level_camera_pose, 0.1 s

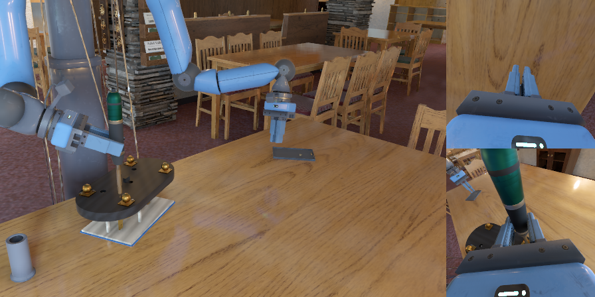R -215 328 795, 91 39 16, 18 0 -98, 30. L 193 477 1251, -6 96 -27, -76 13 64, 11. Base. Camera 573, 1 38 92, 100 -3 0
R446582449591539516518500402030 L548619563494596473424513564011 B500500500

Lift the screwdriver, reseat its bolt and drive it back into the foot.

R446582449591538516518500402000 L558621571498599483423509563014
